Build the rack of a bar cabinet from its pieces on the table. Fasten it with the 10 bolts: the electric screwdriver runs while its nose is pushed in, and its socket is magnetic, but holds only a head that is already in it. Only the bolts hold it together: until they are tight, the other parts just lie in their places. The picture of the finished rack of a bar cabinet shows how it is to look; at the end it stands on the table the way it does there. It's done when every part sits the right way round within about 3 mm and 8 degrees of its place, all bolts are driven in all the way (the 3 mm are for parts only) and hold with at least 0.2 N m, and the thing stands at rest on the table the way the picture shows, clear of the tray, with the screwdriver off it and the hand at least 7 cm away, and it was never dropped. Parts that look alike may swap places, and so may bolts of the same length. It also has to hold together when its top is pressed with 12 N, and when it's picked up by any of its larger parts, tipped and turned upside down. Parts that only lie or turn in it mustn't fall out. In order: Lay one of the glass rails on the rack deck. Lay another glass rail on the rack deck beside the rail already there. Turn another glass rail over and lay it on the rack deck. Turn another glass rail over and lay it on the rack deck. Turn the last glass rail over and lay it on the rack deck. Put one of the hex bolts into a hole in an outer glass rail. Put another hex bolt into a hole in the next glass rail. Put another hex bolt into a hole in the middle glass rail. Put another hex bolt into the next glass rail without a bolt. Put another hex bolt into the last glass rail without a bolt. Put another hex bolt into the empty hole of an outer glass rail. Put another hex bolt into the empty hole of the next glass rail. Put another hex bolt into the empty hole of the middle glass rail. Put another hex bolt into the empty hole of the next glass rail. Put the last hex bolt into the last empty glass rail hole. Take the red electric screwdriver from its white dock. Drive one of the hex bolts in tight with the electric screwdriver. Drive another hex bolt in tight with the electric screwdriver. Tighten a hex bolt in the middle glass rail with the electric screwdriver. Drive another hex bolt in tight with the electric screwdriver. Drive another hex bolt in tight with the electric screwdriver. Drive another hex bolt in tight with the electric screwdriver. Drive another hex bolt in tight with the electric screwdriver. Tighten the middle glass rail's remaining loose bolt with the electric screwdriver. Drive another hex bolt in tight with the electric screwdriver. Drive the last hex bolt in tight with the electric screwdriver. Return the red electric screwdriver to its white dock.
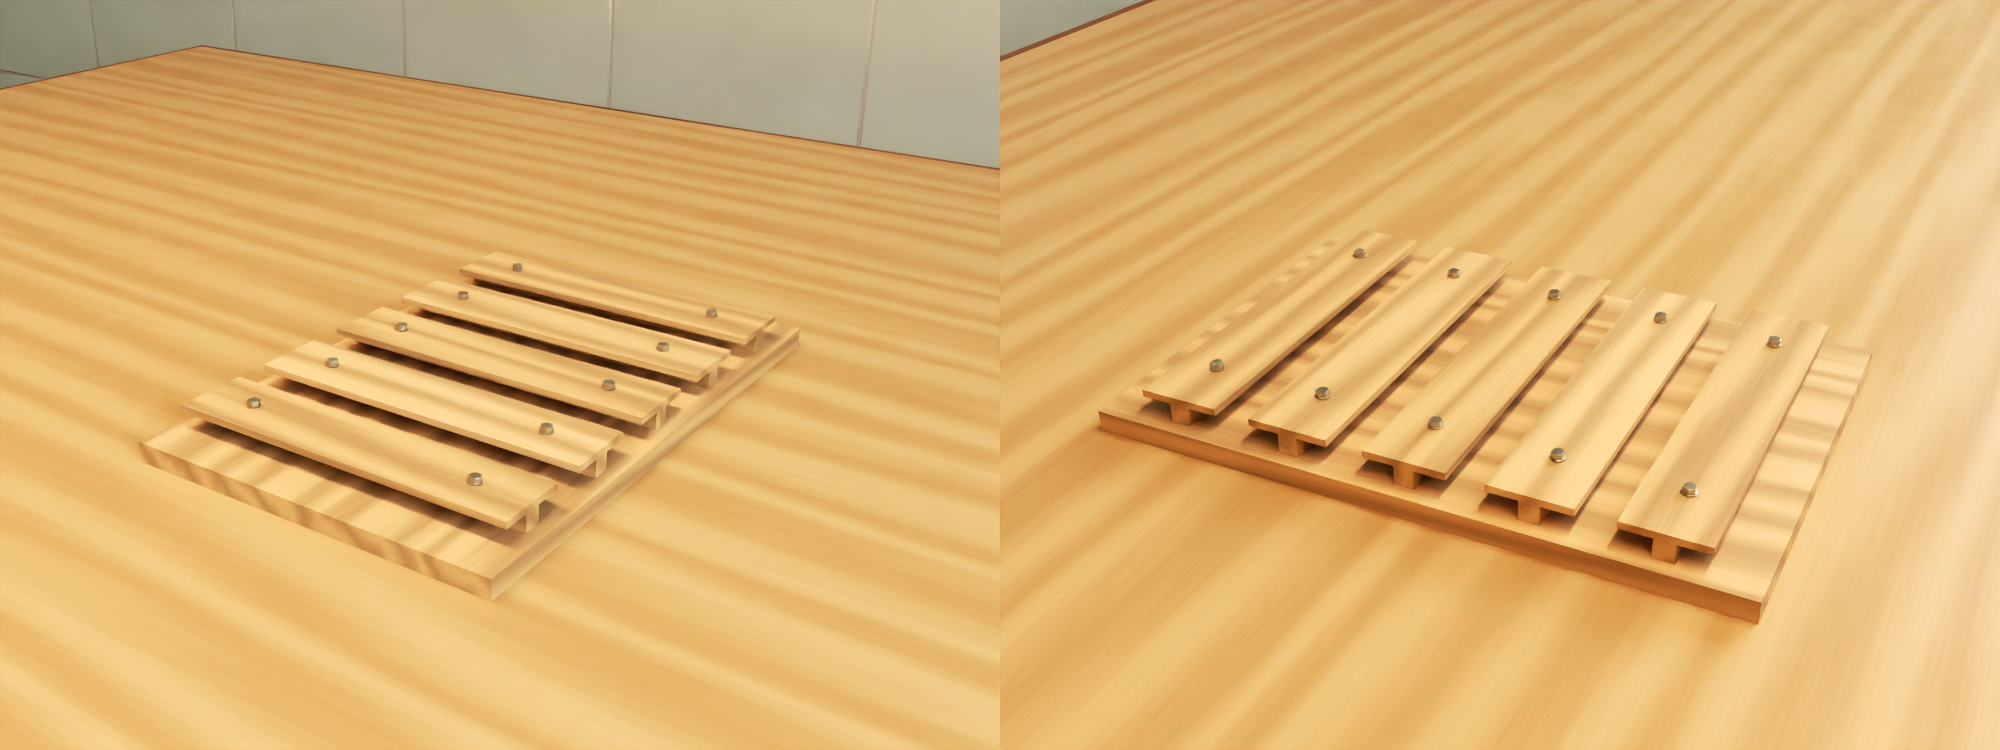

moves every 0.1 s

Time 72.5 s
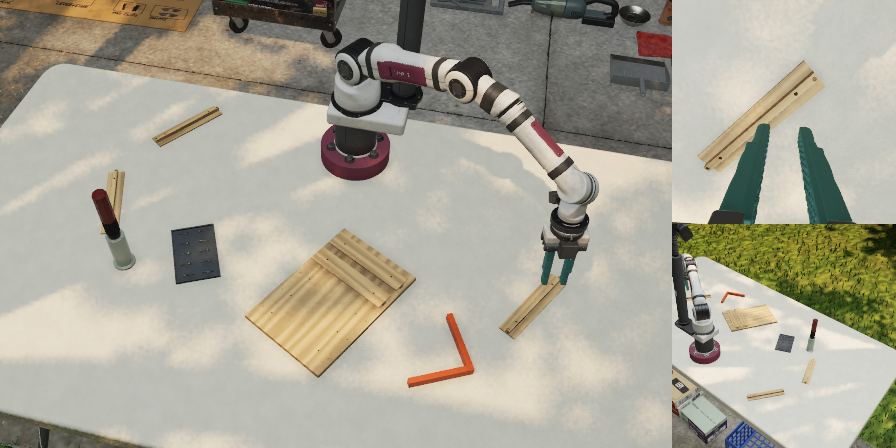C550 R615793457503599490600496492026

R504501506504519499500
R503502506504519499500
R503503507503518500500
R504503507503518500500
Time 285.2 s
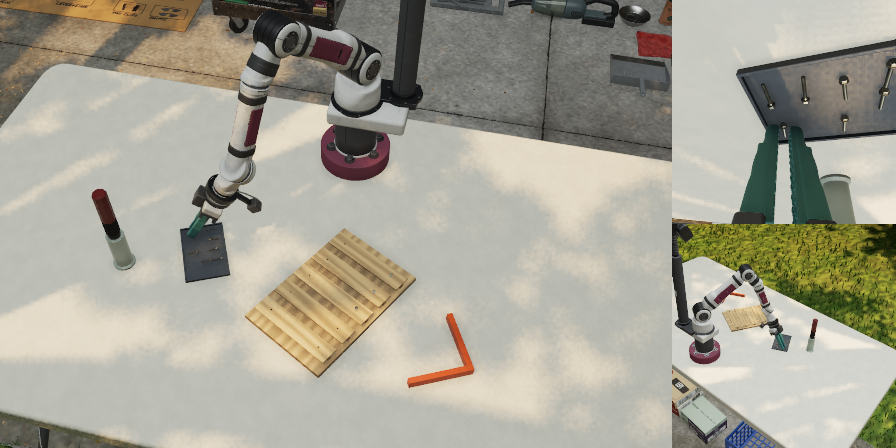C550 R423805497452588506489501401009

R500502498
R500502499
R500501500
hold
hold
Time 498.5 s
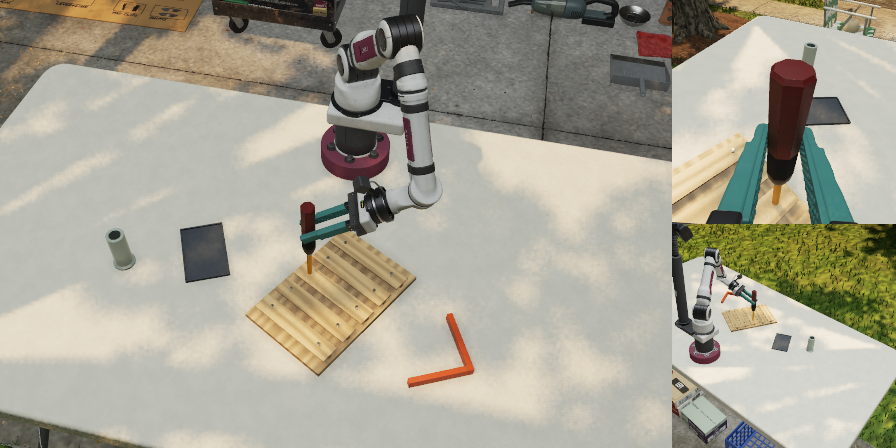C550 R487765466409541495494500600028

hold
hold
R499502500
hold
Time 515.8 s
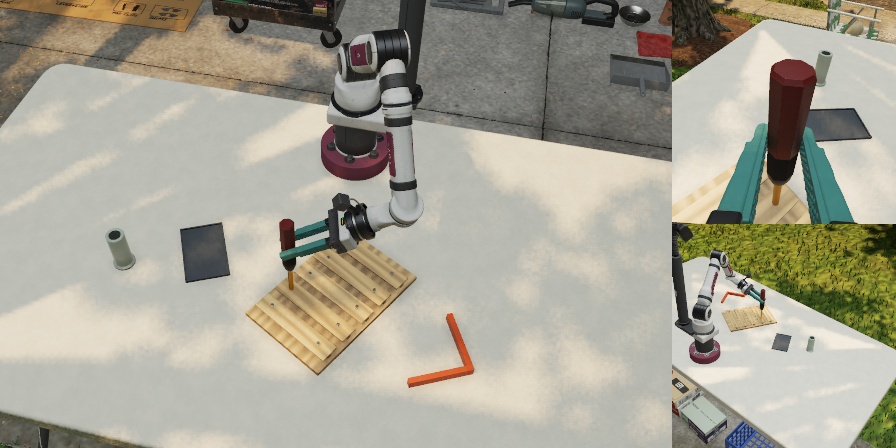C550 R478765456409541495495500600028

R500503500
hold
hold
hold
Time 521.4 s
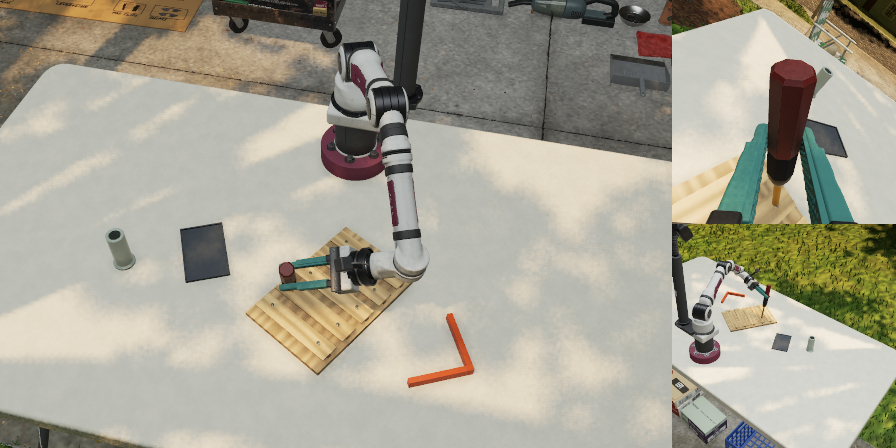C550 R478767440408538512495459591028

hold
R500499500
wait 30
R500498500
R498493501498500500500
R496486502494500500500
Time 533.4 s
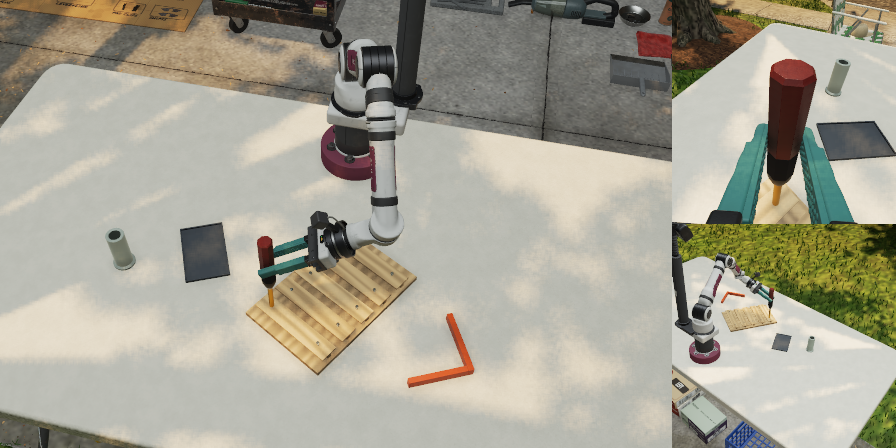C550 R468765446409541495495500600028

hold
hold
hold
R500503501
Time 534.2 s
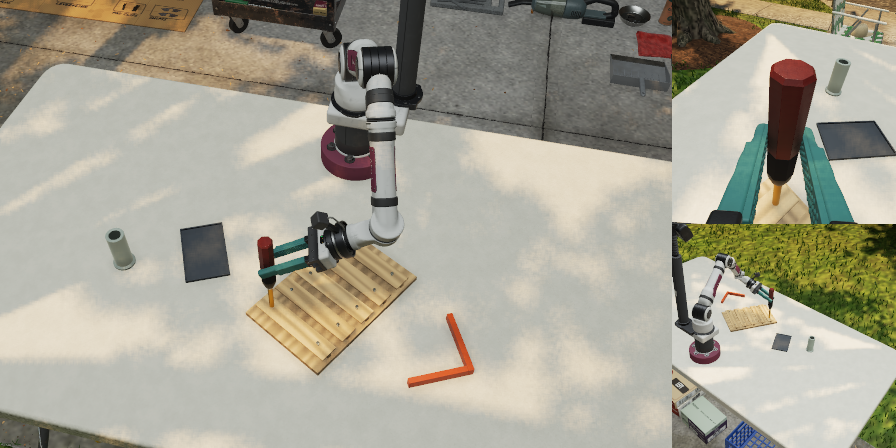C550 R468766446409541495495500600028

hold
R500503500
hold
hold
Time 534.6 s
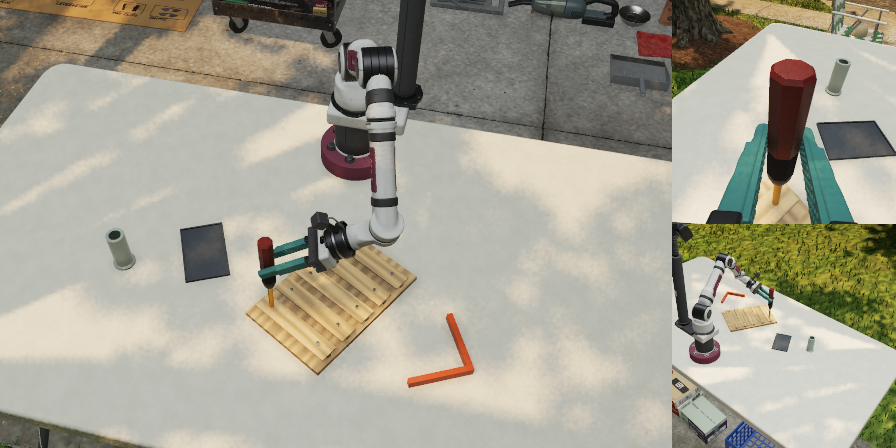C550 R468766446409541495495500600028

hold
hold
R499503500
hold
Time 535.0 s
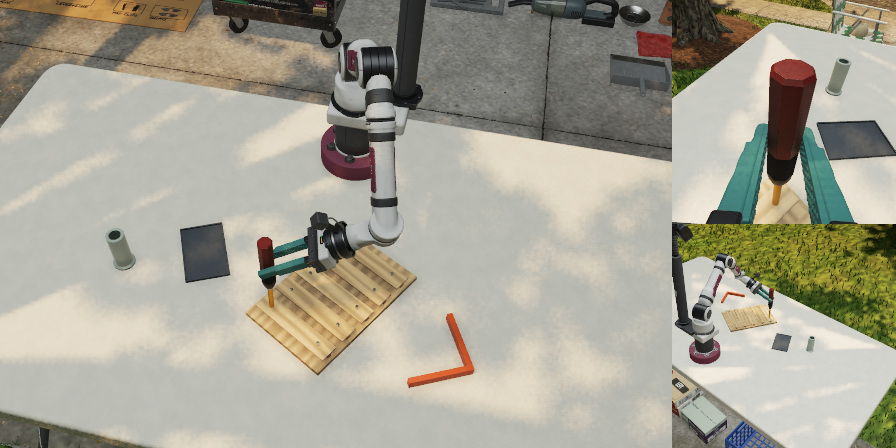C550 R468766445409541495495500600028

R500503501
hold
hold
hold
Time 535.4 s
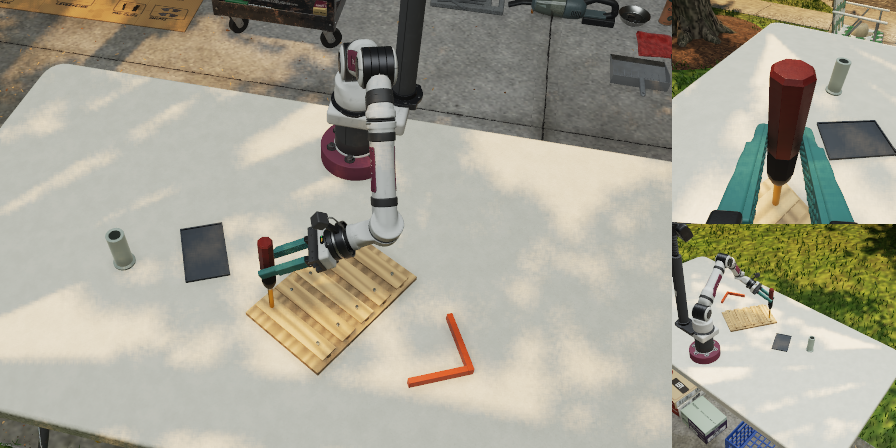C550 R468766446409541495494500600028

hold
R500503500
hold
hold
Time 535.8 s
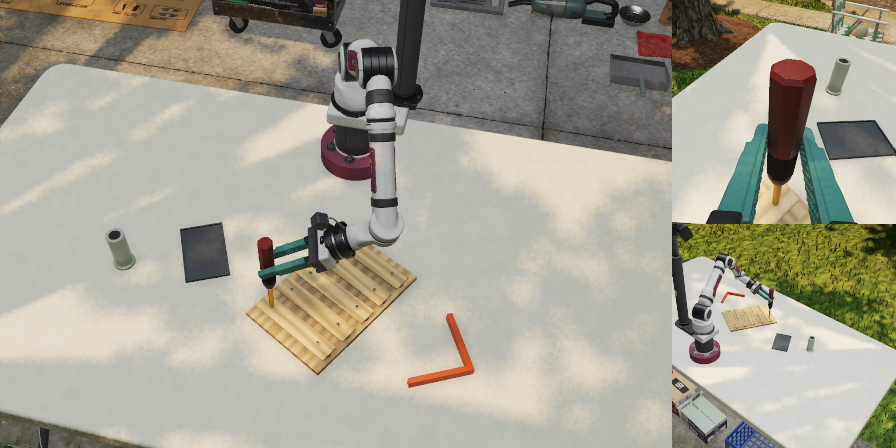C550 R468766446409541495495500600028

hold
hold
R500503500
hold
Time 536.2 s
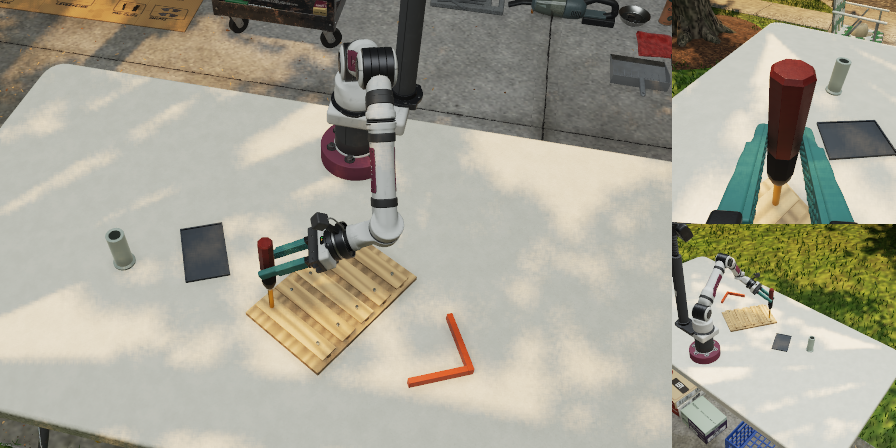C550 R468766446409541495495500600028

hold
hold
hold
R500503500
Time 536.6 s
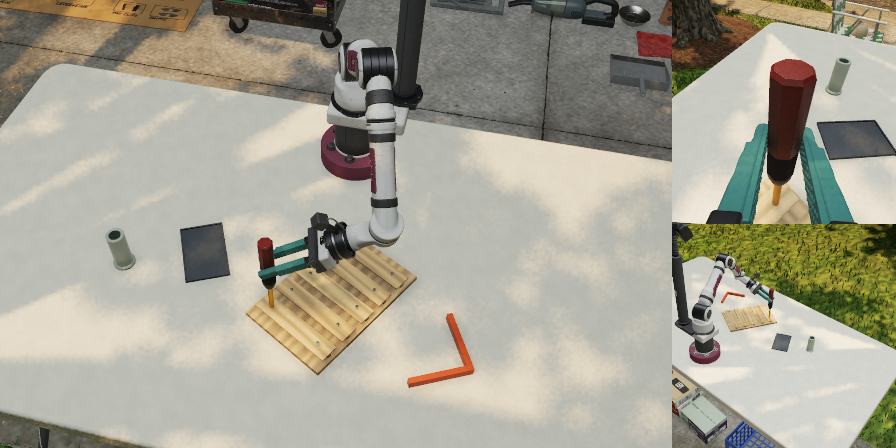C550 R468766446409541495495500600028

hold
hold
hold
R500503501
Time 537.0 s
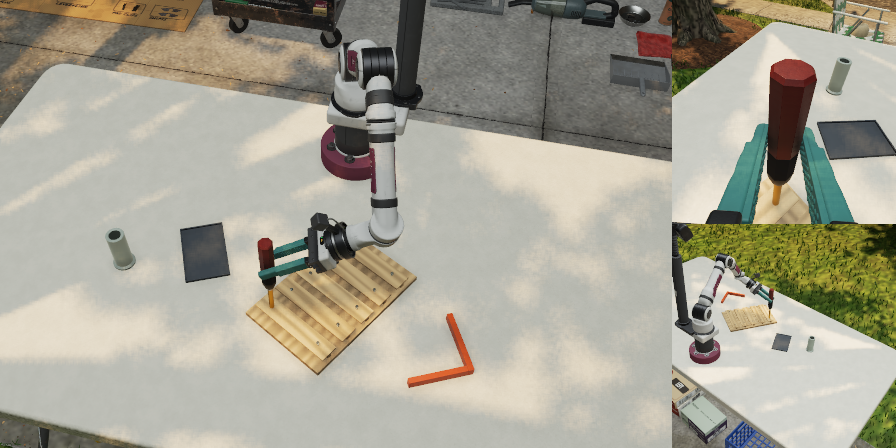C550 R468767445409541494494500600028

hold
hold
hold
R499503500
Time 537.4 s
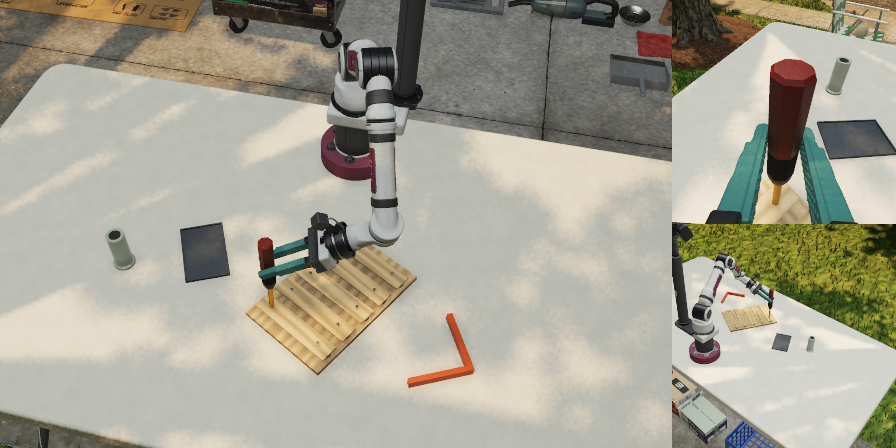C550 R468767446409541495494500600028

hold
hold
hold
hold
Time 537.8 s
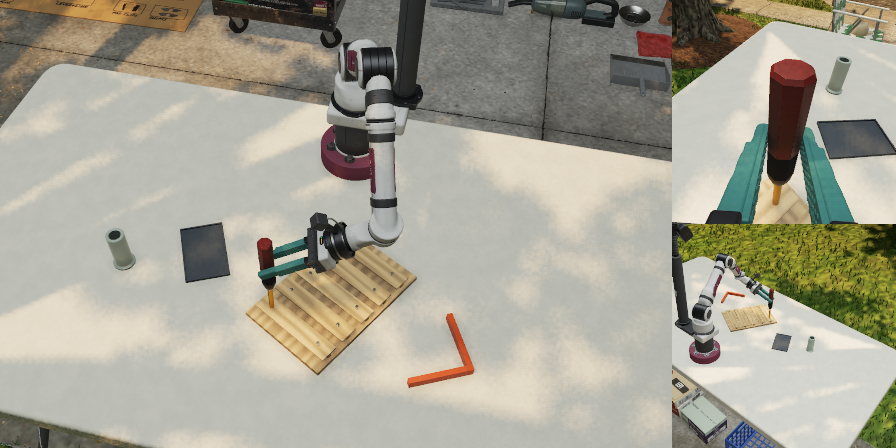C550 R468767446409541495495500600028

hold
R500502500
R500500499
R500498497502500500500
R500499491507500500500
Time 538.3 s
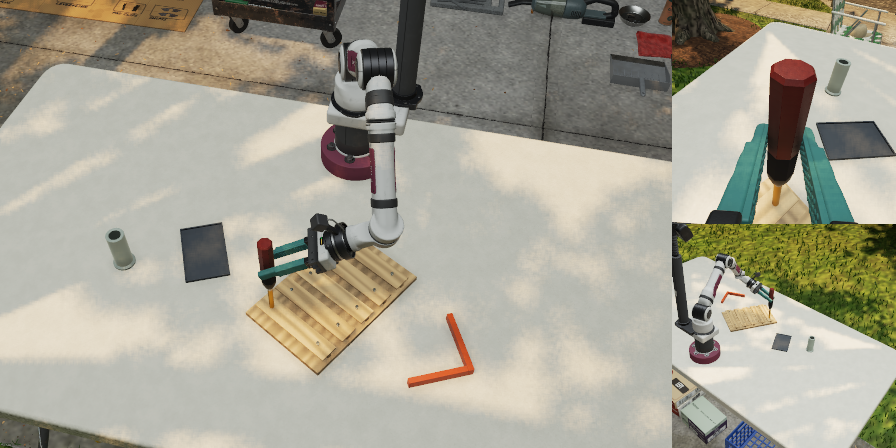C550 R468766445409541496495497600028

R501502485511500500500
R501503481515500501500
R501505478517499501500
R501506478516499501500
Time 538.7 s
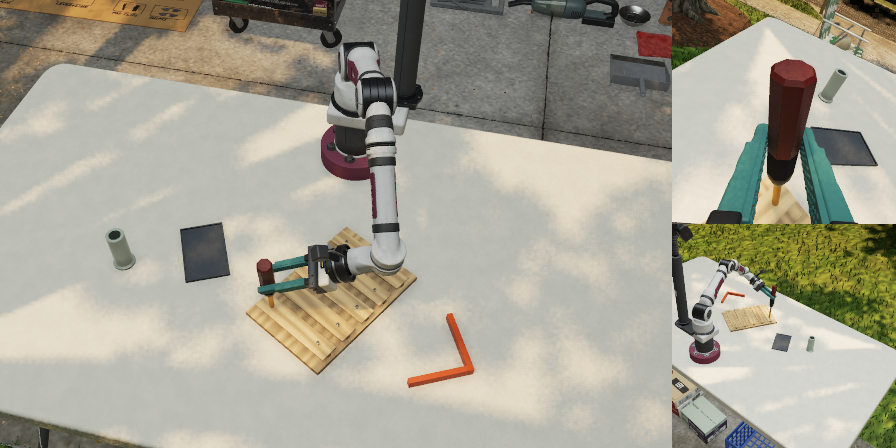C550 R468767436409540507496474596028

R501506480515499501500
R501505484511498501500
R500503488507498501500
R500498492503499500500
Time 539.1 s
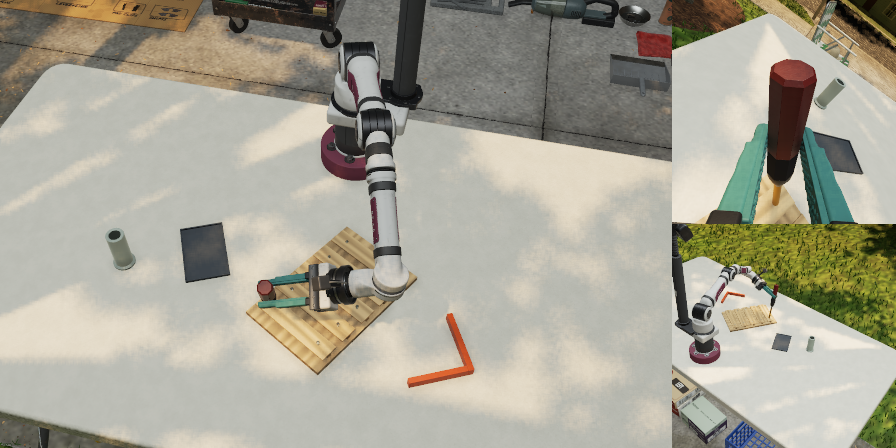C550 R469769431408538513495459591028

R499494494
hold
hold
hold
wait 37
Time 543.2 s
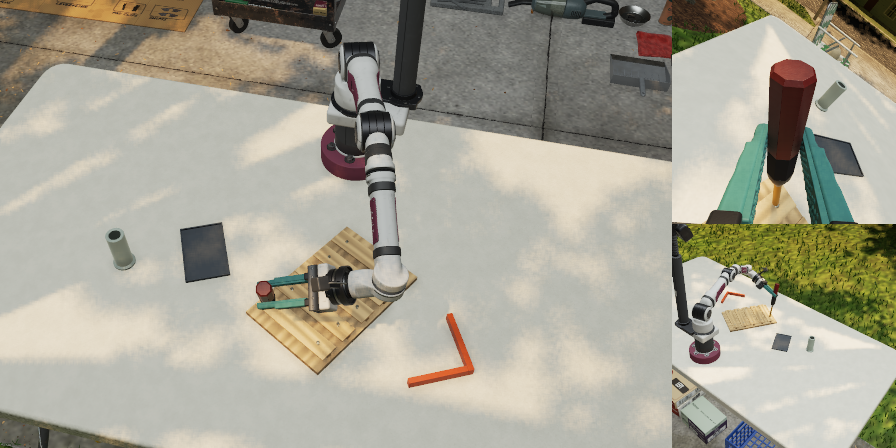C550 R469767430408538512495459591028

R502496500499500501500
R505491499498500501500
R511486497495500500500
R519483494490500499500
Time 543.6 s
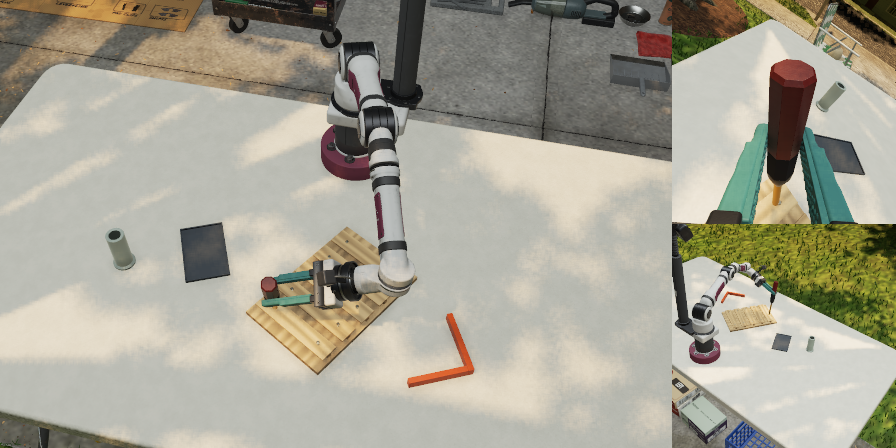C550 R472763429408539510495465593028

R525484493486500499500
R529487492485500499500
R530489493485500499500
R530490494484500499500
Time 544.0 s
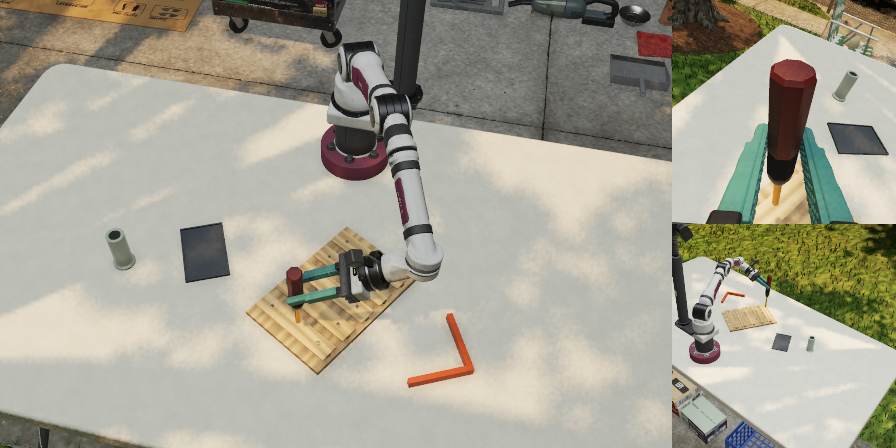C550 R484758426409541500494486599028

R526494495486500499500
R521497496490501499500
R513499497494501500500
R506501498497500500500
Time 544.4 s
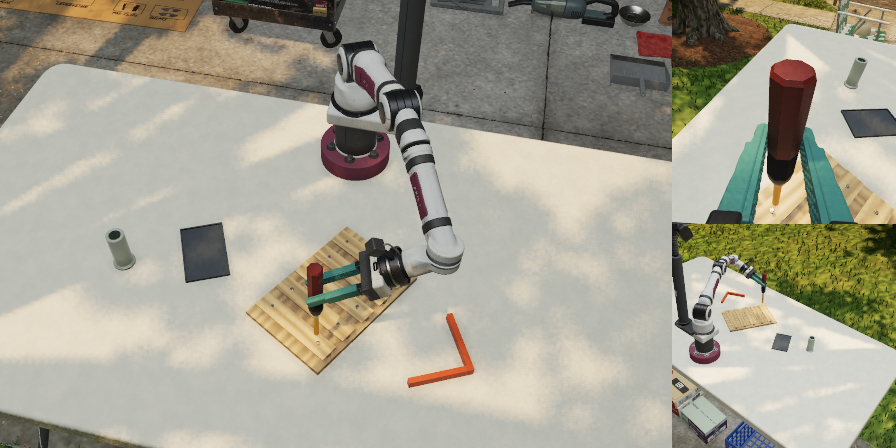C550 R492757424409541496495500600028

hold
R501500500
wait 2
R500500500
R500500500499500500500
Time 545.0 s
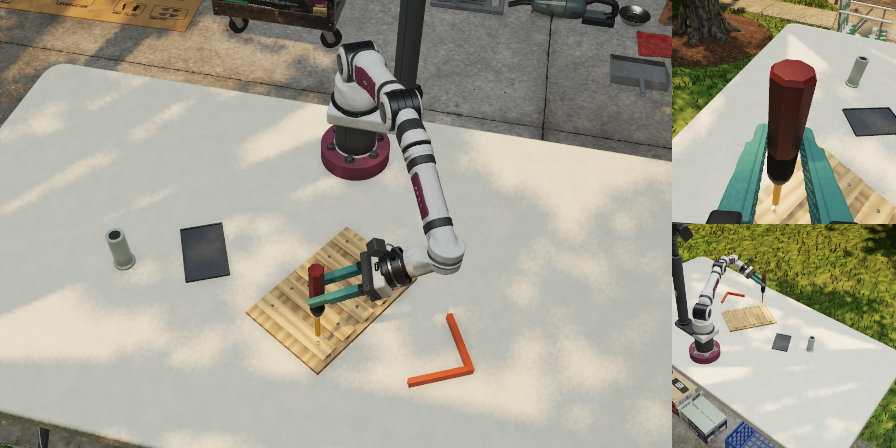C550 R492757424409542495495500600028

hold
hold
hold
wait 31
R500502500
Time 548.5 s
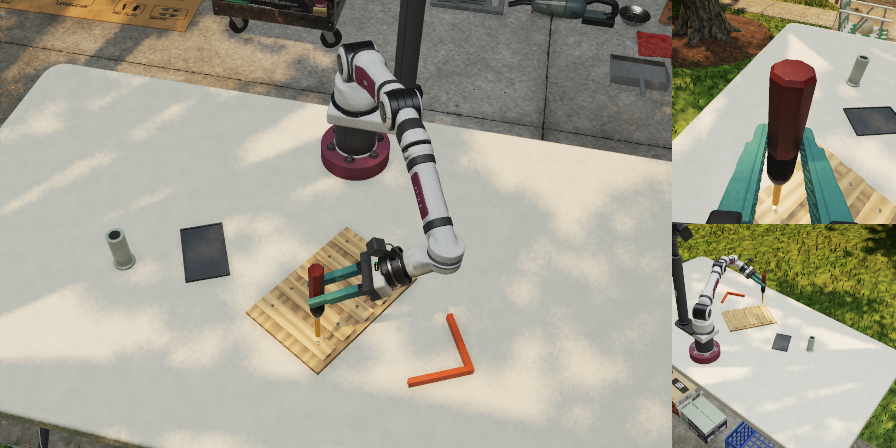C550 R492757424409542495495501600028

R500506500
R500509499
R500509499
R500507499
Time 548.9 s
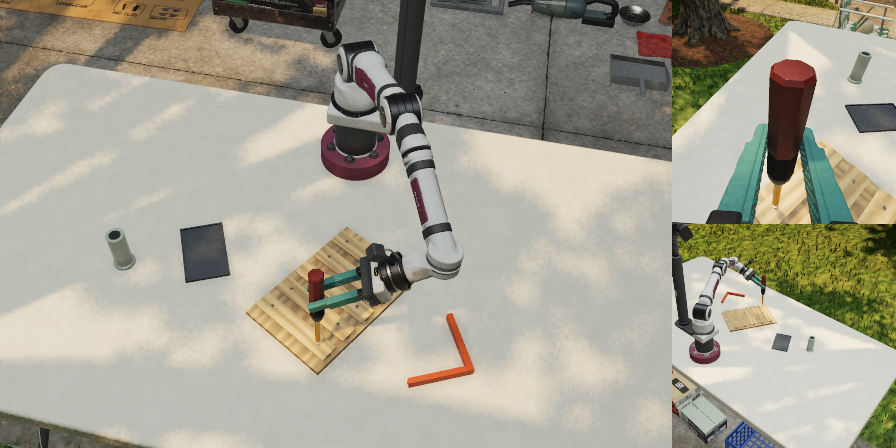C550 R492761424409542495495501600028

R500506500
R500505500
R500504500
R500503500
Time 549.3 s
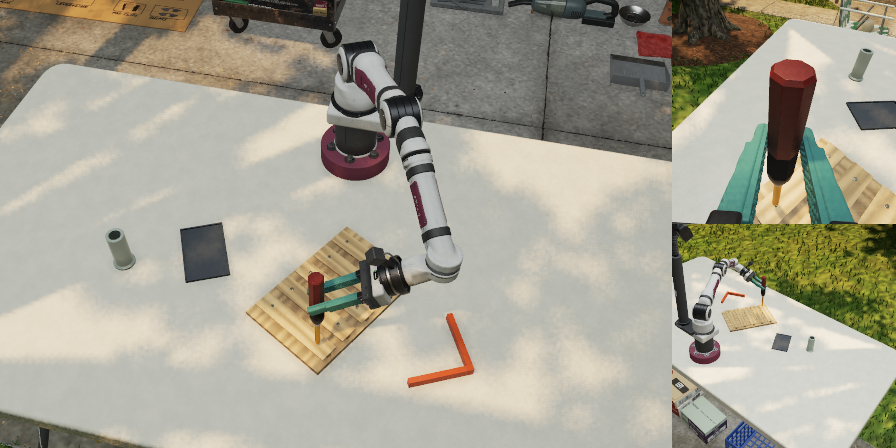C550 R492763424409542495495501600028

R500502500
R500503500
R500504500
R500504500
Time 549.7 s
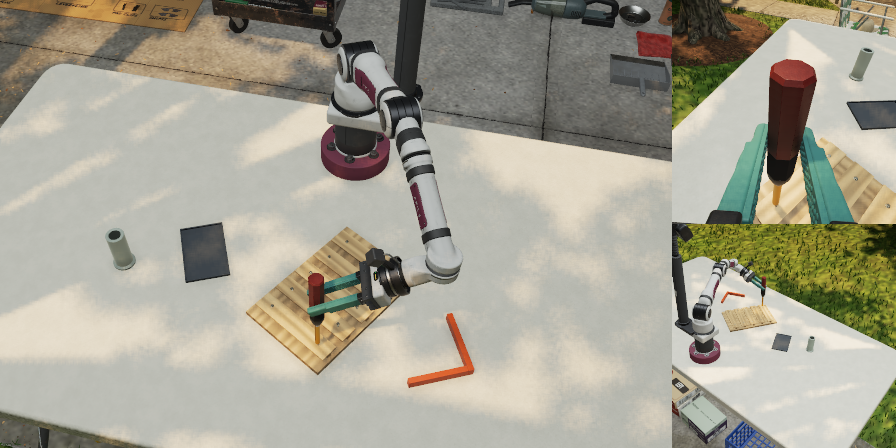C550 R492764424409542495495501600028

R500504500
R500504500
hold
hold
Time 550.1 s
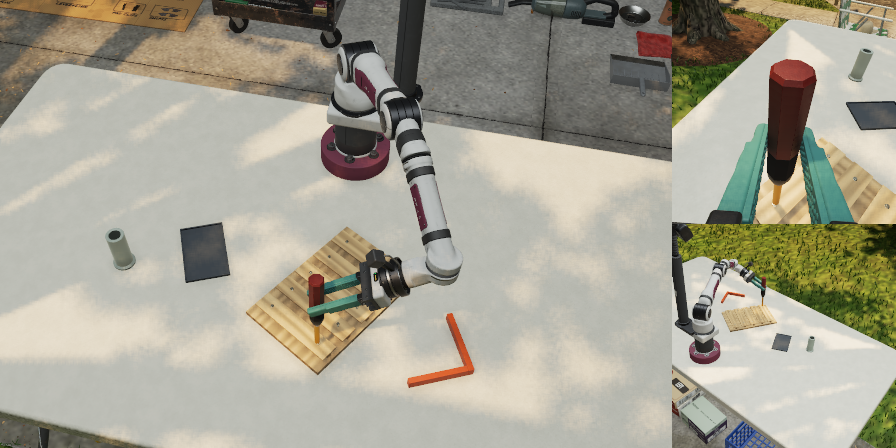C550 R492764424409541495495500600028

R500500499
R500499499
hold
hold
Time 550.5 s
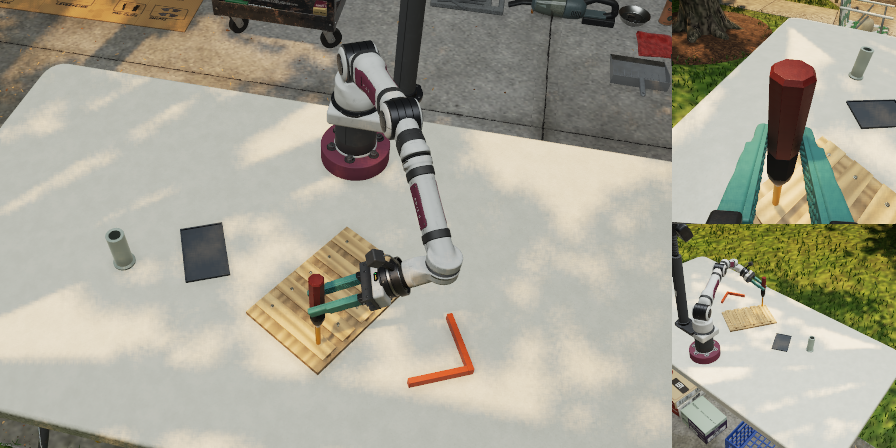C550 R492764424409542495495500600028

hold
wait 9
R500501500
R500503500
R500505500
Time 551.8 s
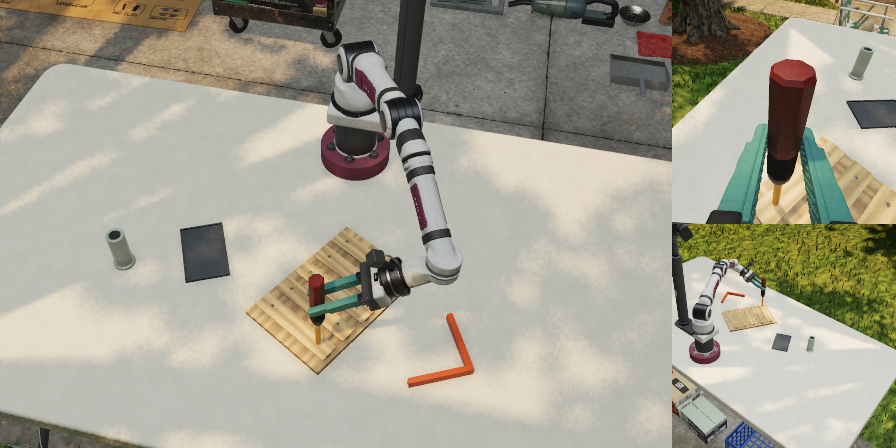C550 R492765424409542495495500600028

hold
hold
hold
hold
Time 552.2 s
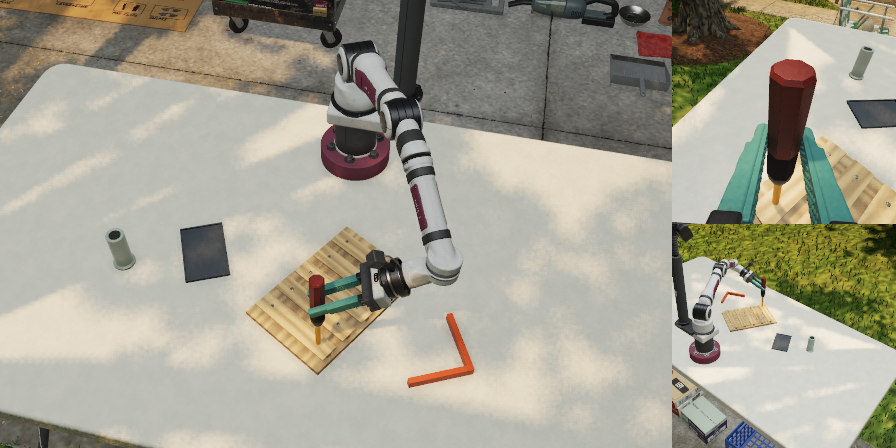C550 R492765424409542495495500600028

R499503499
R499504499
hold
R500503500
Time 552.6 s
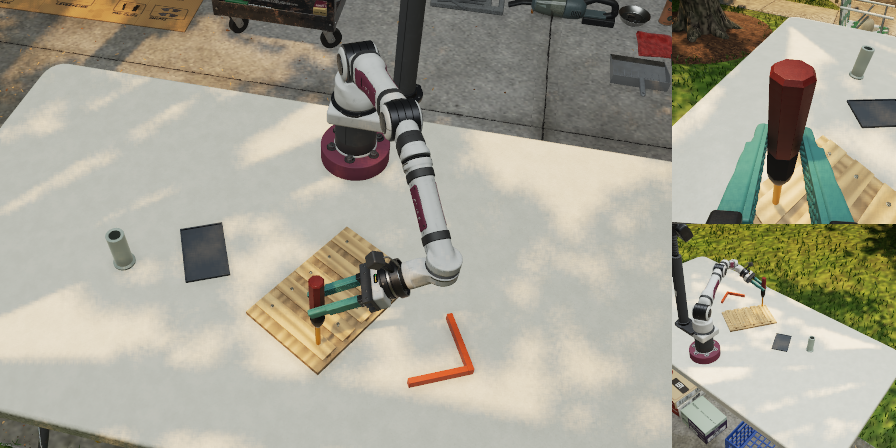C550 R492765424409542495495500600028

hold
hold
hold
R499503500
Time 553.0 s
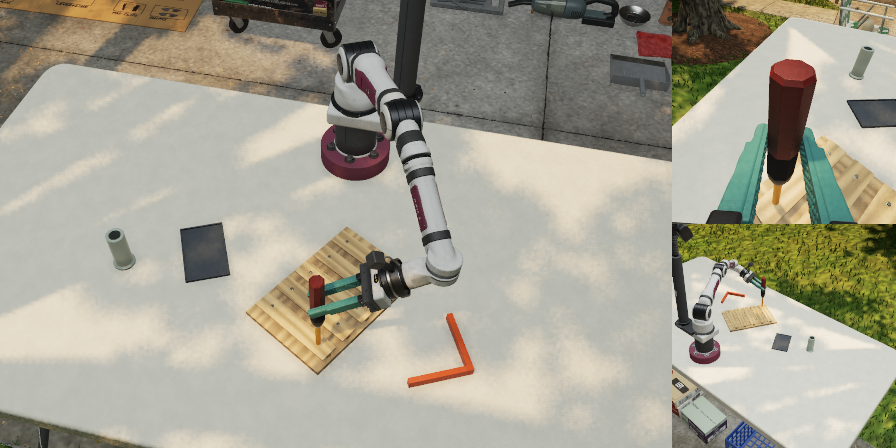C550 R492765424409542495495500600028

R499504500
hold
hold
hold
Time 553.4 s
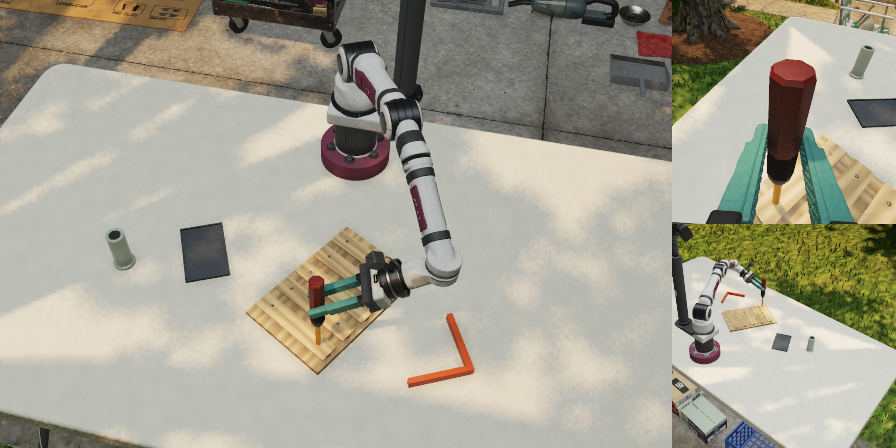C550 R492766424409542495495500600028

hold
hold
hold
hold
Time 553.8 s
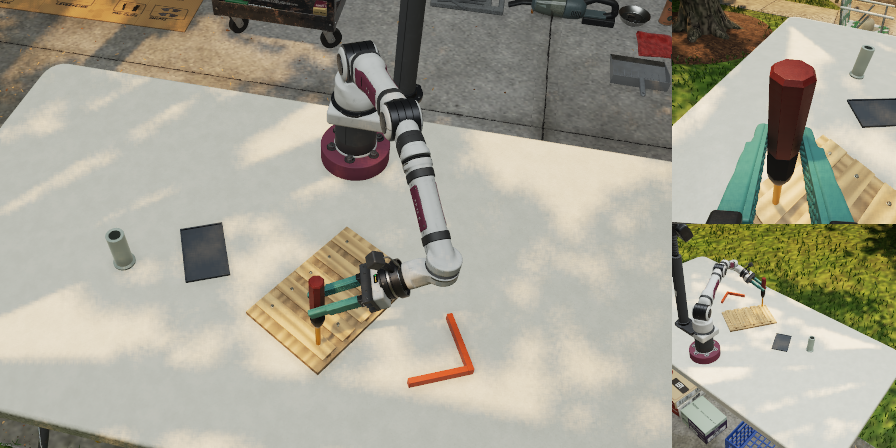C550 R492766424409542495495500600028

R500504500
hold
hold
hold
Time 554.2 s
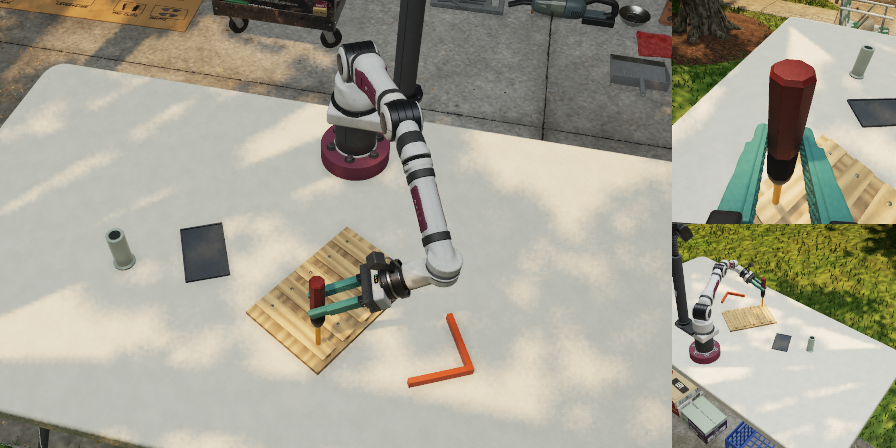C550 R492766424409542495495500600028

hold
hold
hold
hold
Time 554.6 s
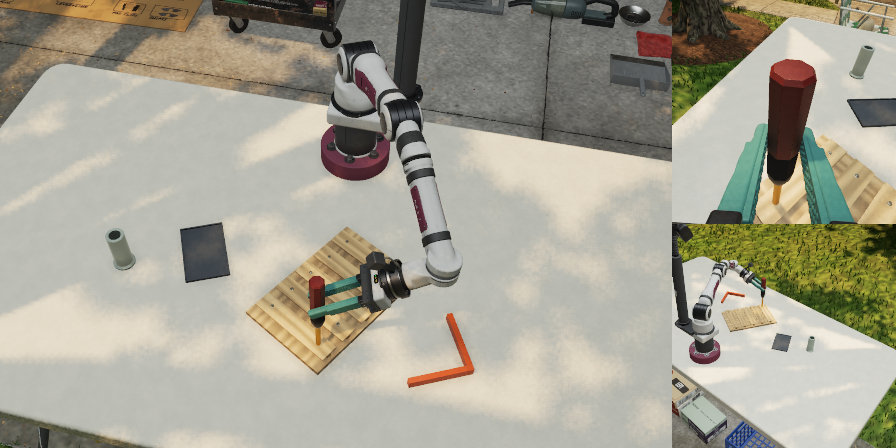C550 R492766424409542495495500600028

hold
R499503499
hold
R499503500
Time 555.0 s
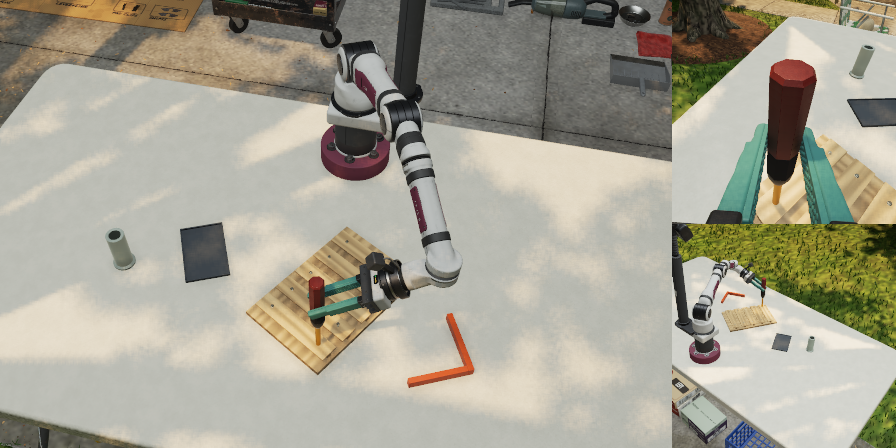C550 R492766424409542495495500600028

hold
R500503500
hold
hold
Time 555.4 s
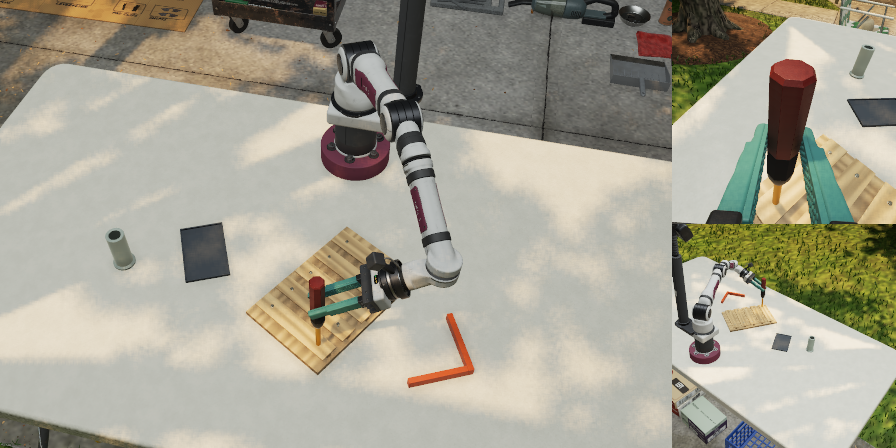C550 R492766424409542495495500600028

hold
R499503500
hold
hold
